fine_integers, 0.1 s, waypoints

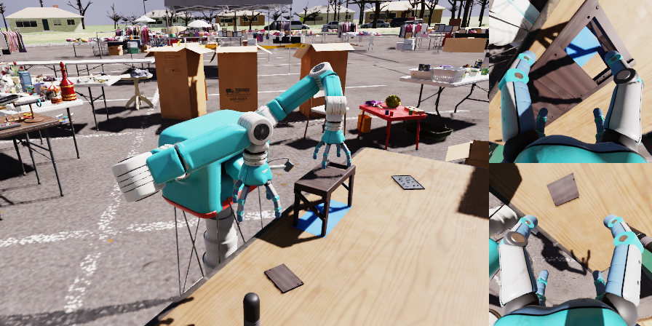R 384 -291 279, -1 0 -100, -1 -100 0, 120, tips 0 -66 123, 67 0 123, 0 67 123, -66 0 124. L 382 238 230, 0 1 -100, 2 100 1, 124, tips 0 69 123, 69 0 123, 0 -68 123, -69 0 123. Base. Camera 825 -938 722, -55 75 -38, 81 58 -2
38414,-29078,27900,-31380,106,80,11986,0,-6644,12328,6683,0,12297,0,6682,12333,-6634,0,12364,38175,23814,22954,327,31383,205,12363,0,6861,12300,6851,0,12319,0,-6842,12300,-6858,0,12285,0,0,0

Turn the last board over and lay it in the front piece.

38455,-29069,27889,-31381,105,89,11988,0,-6638,12331,6704,0,12293,0,6711,12305,-6562,0,12397,38165,23827,23182,321,31356,212,12352,0,6870,12306,6860,0,12330,0,-6851,12310,-6867,0,12295,-25,3,-6
